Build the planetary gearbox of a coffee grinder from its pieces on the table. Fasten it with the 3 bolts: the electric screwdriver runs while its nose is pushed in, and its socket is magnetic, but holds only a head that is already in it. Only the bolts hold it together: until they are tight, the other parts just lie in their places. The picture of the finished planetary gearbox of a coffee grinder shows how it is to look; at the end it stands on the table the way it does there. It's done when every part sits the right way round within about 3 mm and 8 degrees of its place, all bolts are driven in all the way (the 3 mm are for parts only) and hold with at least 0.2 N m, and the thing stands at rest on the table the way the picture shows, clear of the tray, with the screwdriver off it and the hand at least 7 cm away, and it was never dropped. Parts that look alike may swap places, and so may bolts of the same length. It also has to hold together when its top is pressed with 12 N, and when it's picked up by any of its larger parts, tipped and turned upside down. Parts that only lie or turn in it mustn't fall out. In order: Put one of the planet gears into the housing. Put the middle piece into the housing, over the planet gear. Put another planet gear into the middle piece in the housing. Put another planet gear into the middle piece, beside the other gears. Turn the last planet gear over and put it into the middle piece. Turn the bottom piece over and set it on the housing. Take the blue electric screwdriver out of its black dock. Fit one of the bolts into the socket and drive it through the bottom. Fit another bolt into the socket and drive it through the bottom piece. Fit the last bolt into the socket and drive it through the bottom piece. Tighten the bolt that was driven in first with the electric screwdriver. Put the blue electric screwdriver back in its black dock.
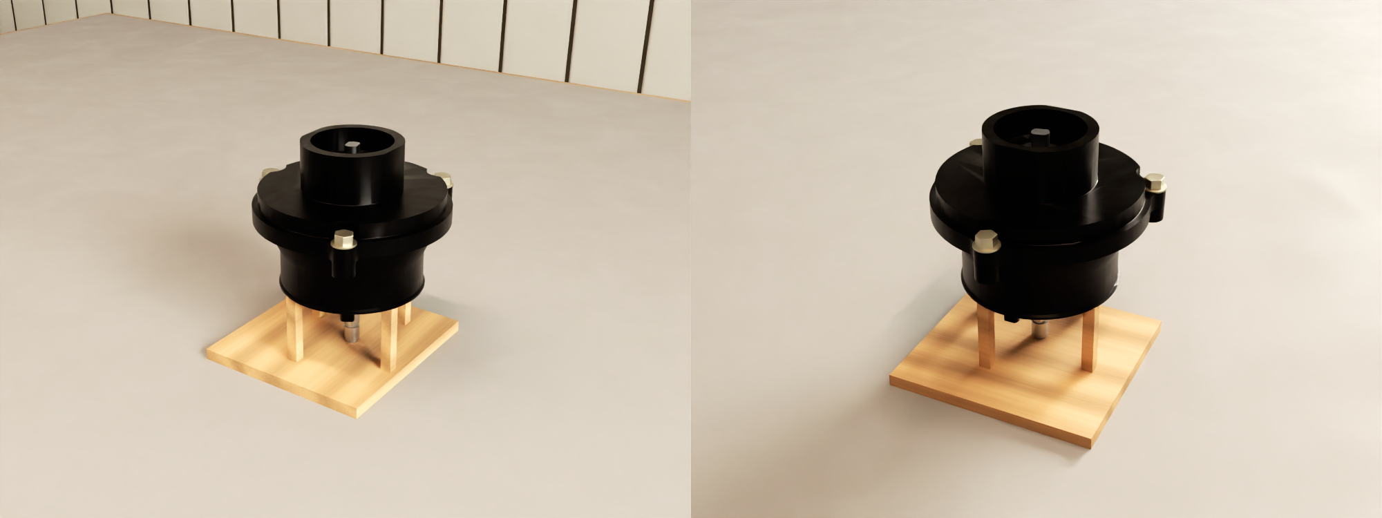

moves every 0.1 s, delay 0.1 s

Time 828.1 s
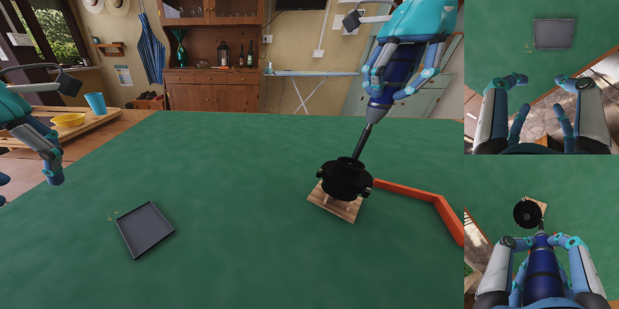C532 R571514330501600500594499535027t500480622i521500622m500520623r479500622e620470278 L431534293500600500600500500059t500536623i536500623m500463623r463500623e366471263 E500532

Ri460504468m497457461r541504465
Ri460504468m497457461r541504465
Rt499528481i460504467m497457461r541504465
Rt499528481i460504467m497457461r541504465
Ri460504467m497457460r541504465
Rt499528482i461504468m497457461r541504466
Ri461504467m497457461r541504465
Ri460504467m497457461r541504465
Ri460504468m497457461r541504465
Ri460504467m497457460r541504465
Ri460504467m497457460r541504465
Ri460504467m497457461r541504465
Rt499528481i460504467m497457461r541504465
Ri460504467m497457461r541504465
Ri460504467m497457460r541504465
Ri460504467m497457460r541504465
Rt499528482i460504468m497457461r541504466
Ri460504467m497457461r541504465
Ri460504467m497457461r541504465
Ri460504467m497457460r541504465
Ri460504467m497457460r541504465
Ri460504468m497457461r541504466
Ri460504467m497457461r541504465
Ri460504467m497457460r541504465
Ri460504467m497457460r541504465
Ri460504468m497457461r541504466
Ri460504467m497457461r541504465
Ri460504467m497457460r541504465
Ri460504467m497457460r541504465
Ri460504468m497457461r541504466
Ri460504467m497457461r541504465
Ri460504467m497457460r541504465
Ri460504467m497457460r541504465
Ri460504467m497457460r541504465
Ri460504467m497457461r541504465
Ri460504467m497457461r541504465
Ri460504467m497457460r541504465
Ri460504467m497457460r541504465
Ri460504467m497457460r541504465
Ri460504467m497457461r541504466
Ri460504467m497457461r541504466
Ri460504467m497457460r541504465
Ri460504467m497457460r541504465
Ri460504467m497457460r541504465
Ri460504467m497457461r541504466
Ri460504467m497457461r541504466
Ri460504467m497457460r541504465
Ri460504467m497456460r541504465
Ri460504467m497457460r541504465
Ri460504467m497457461r541504466
Ri460504467m497457461r541504466
Ri460504467m497457460r541504465
Ri460504467m497456460r541504465
Ri460504467m497457460r541504465
Ri460504467m497457461r541504466
Ri460504467m497457461r541504466
Ri460504467m497457461r541504466
Ri460504467m497456460r541504465
Ri460504467m497456460r541504465
Ri460504467m497457461r541504466
Ri460504467m497457461r541504466
Ri460504467m497457461r541504466
Ri460504467m497456460r541504465
R499498500501501499500i460504467m497456460r541504465
R499500500501502498500i460504467m497457461r541504466
R499501499i460504467m497457461r541504466
